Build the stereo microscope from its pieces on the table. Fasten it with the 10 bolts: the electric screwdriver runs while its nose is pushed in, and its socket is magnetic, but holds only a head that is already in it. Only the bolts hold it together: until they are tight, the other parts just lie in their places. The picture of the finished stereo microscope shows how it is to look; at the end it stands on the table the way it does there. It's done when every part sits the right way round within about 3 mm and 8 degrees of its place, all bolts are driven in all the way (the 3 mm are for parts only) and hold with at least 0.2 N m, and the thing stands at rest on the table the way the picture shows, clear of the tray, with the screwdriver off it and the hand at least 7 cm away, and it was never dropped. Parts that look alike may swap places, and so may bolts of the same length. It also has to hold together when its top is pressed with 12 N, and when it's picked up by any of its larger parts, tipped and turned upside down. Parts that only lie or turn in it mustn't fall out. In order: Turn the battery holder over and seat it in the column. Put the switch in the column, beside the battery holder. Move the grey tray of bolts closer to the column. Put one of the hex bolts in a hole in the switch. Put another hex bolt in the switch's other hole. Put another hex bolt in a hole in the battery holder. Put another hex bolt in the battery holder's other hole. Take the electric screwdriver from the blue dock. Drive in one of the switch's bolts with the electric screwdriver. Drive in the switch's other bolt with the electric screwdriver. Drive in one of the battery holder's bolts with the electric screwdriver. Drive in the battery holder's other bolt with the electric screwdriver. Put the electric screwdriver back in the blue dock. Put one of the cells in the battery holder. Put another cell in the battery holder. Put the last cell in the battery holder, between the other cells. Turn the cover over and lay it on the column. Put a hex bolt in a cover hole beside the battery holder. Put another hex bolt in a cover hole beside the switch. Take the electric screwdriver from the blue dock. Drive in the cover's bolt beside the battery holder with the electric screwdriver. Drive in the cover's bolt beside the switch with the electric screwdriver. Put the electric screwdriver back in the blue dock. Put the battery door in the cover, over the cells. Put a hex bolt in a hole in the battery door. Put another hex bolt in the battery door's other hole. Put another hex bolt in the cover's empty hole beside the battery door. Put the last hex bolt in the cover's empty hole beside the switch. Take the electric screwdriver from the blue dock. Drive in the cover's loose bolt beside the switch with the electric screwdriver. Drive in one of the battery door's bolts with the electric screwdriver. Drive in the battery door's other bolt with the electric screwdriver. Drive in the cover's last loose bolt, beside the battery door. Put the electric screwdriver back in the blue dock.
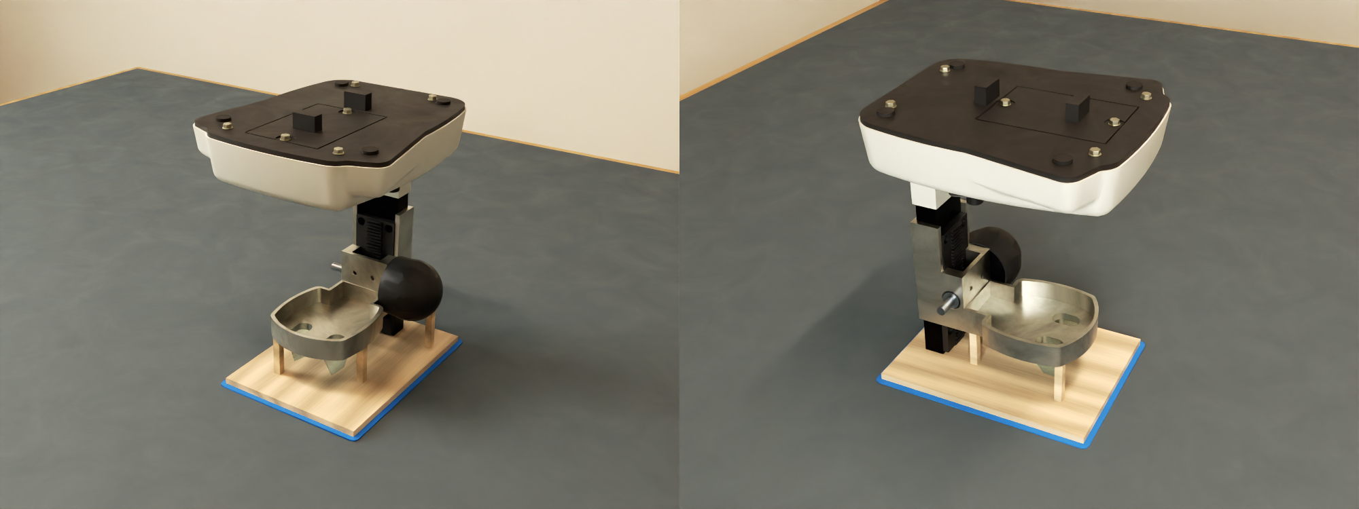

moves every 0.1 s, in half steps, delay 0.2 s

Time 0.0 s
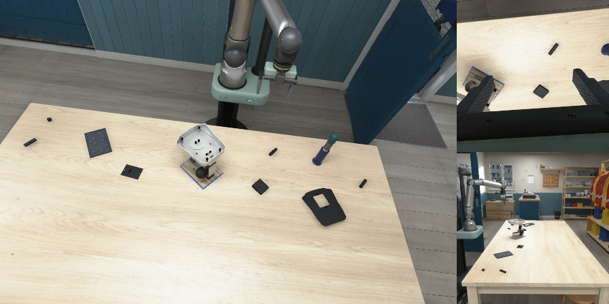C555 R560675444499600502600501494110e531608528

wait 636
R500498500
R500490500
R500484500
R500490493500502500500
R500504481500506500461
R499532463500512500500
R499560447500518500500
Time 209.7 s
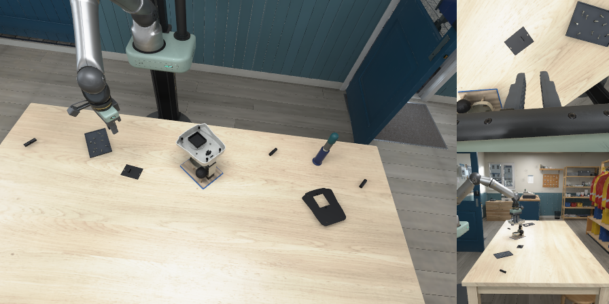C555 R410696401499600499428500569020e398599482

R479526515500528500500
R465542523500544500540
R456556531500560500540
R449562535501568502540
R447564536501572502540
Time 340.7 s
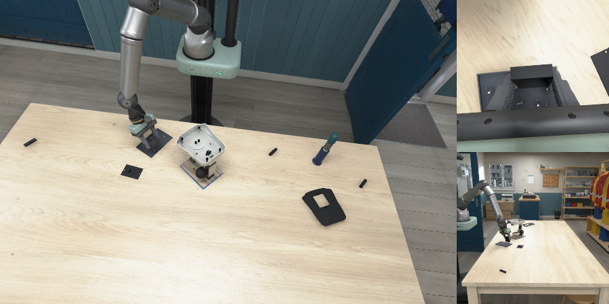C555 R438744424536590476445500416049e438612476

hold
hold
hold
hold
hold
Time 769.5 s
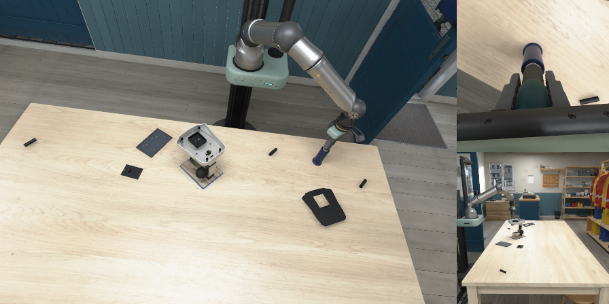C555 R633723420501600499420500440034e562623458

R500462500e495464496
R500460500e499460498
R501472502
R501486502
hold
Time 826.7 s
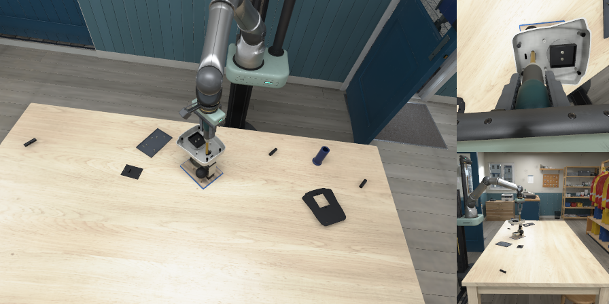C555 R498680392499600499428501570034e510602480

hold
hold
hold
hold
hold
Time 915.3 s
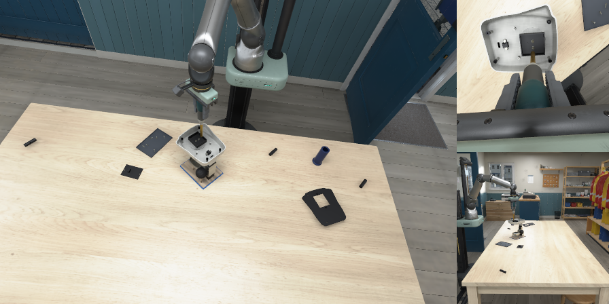C555 R491675409500600499428501570034e511595495

R491500489
R487500487
R489500490
R495500496
R500500500
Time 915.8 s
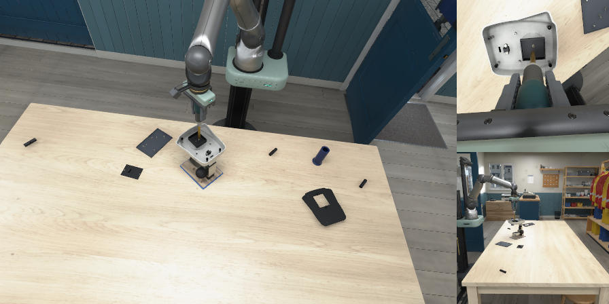C555 R489676407500600499428501570034e510596493

R500504500
R500506500
R500506500
hold
hold
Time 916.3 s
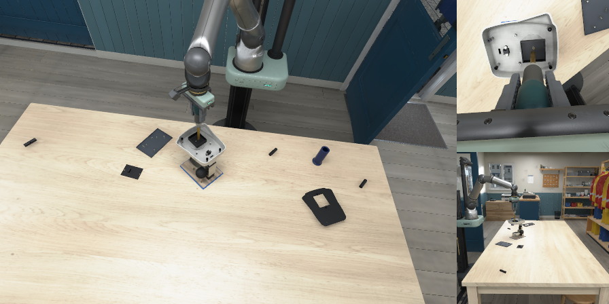C555 R489677407500600499428501570034e509597493

R499502498
hold
R498502497
hold
R498502497
R498502497
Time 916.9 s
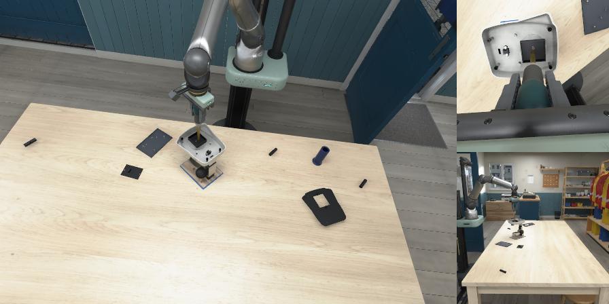C555 R488677406500600499428500570034e509597492

hold
R500502496
hold
R500496500
R500494500
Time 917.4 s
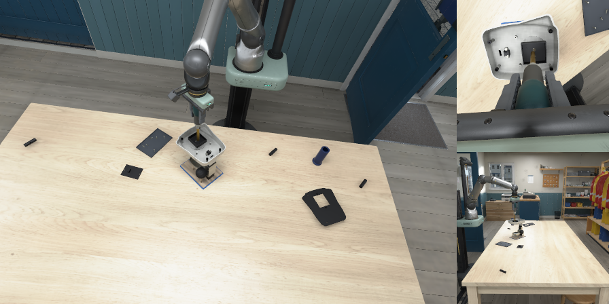C555 R488677406500600499428501570034e509598492

hold
R500494500
R501492502
R504490507
R507490512
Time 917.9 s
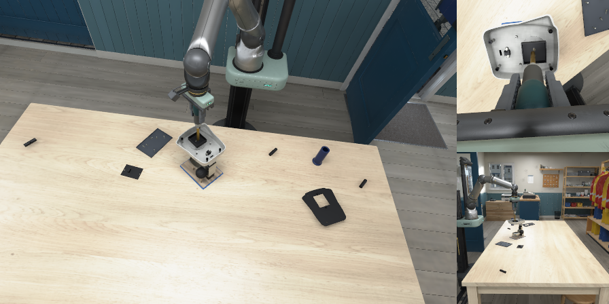C555 R488676406500600498428501570034e509597492

R509494515
R510496517
R509496511
hold
hold
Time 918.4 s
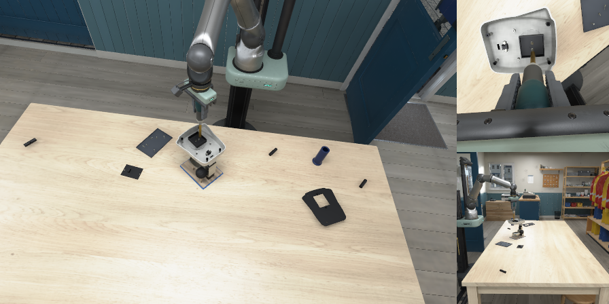C555 R491675409499600498428501570034e511595495

R501498502
hold
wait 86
R499498498
R496500498
R493502497
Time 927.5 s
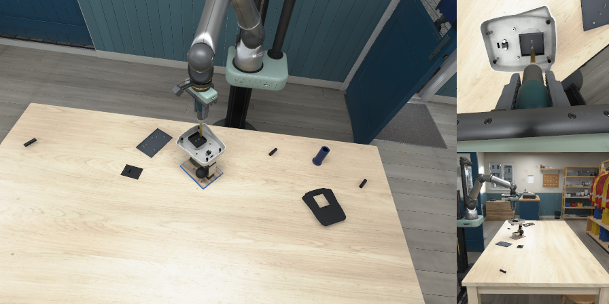C555 R491675410500600499428501570034e511594495

R491504493
R493504492
R498504497
hold
hold
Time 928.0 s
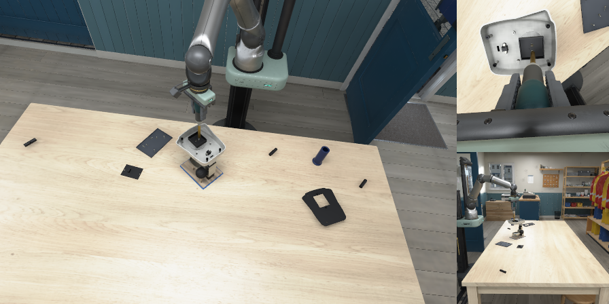C555 R489676408500600499428501570034e510596494

R498498501
hold
R500498500
hold
hold
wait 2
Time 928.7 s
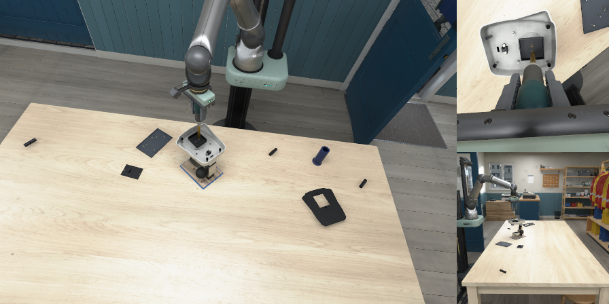C555 R489676408500600499428501570034e510596494

hold
hold
hold
hold
hold
hold
hold
hold
hold
hold
hold
hold
hold
hold
hold
R502498499
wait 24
R501500502
R501504502
R500504500e503508501
hold
hold
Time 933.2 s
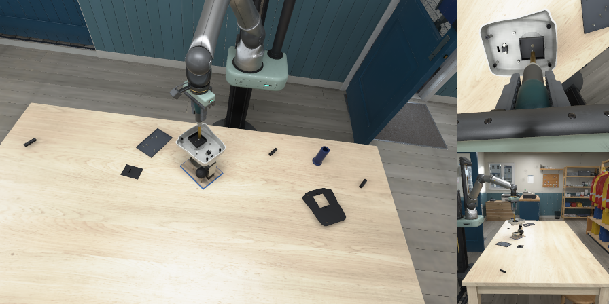C555 R489677408500600498428501570034e510596494

hold
hold
hold
hold
hold
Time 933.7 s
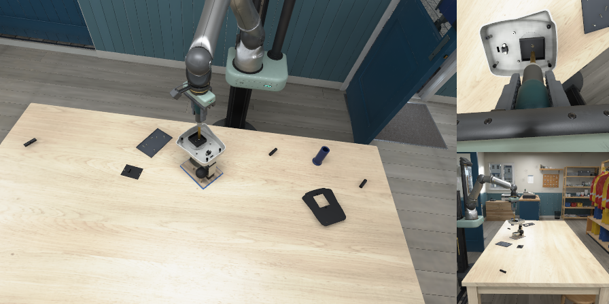C555 R489677408500600498428501570034e510597494

hold
hold
R499498498
hold
R499498498
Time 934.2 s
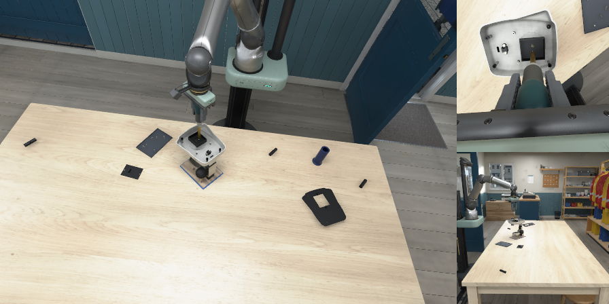C555 R489677408500600499428501570034e510597494

R499498498
R498498497
hold
hold
R500500500
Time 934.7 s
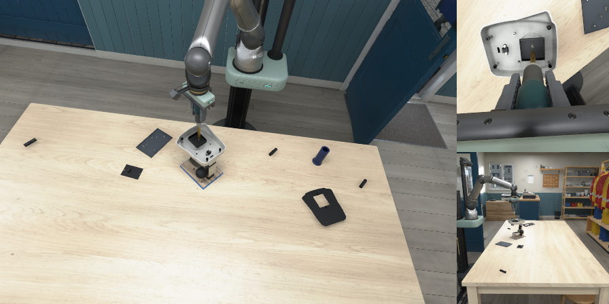C555 R489677407500600499428501570034e510597493

hold
hold
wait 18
R500502500
R500506500
R499510498e501510502
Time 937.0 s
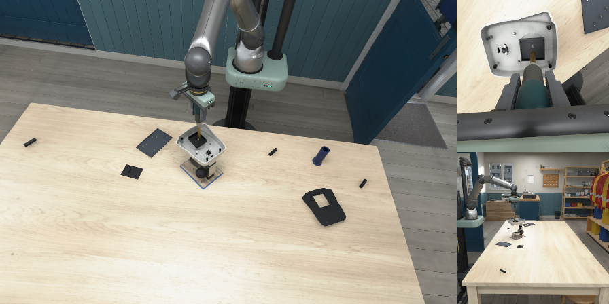C555 R489677408500600499428501570034e510597493

R499512498
hold
hold
hold
hold
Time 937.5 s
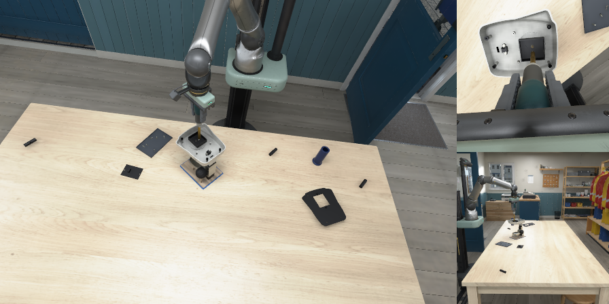C555 R489678408500600499428500570034e510599493

hold
hold
hold
hold
hold
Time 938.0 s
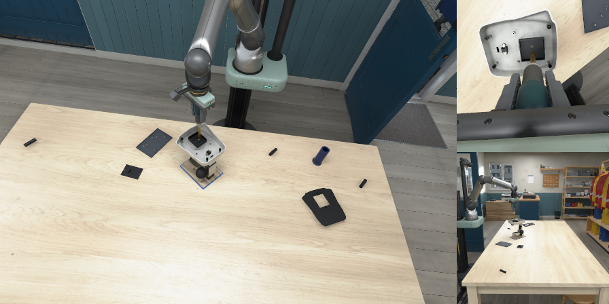C555 R489678408500600499428500570034e510599493

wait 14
R499502498
R499496498
R500490500
R503482501
R507480508
R511490510
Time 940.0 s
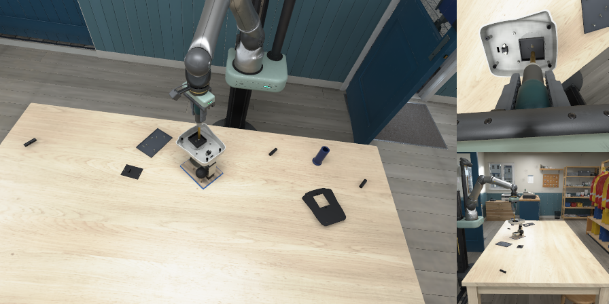C555 R489676408500600499428501570034e510598494

R508498509
hold
R501500502
hold
hold
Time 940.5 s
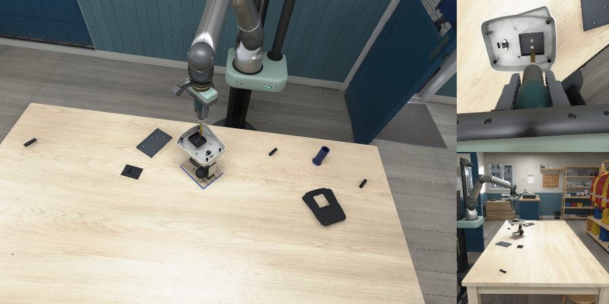C555 R491675409499600498428501570034e512596496

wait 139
R499498498
R496498498
R493500492
R490502492
R493504492
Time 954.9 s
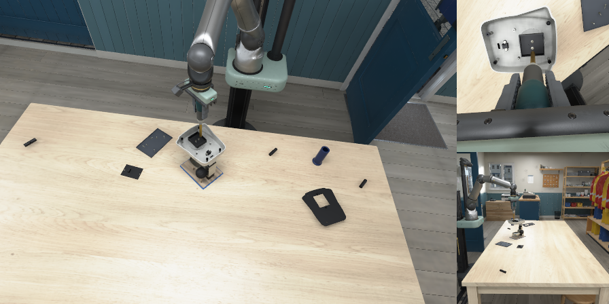C555 R490675409500600499428501570034e511597495

R495504496
hold
R500500500
R500500500
hold
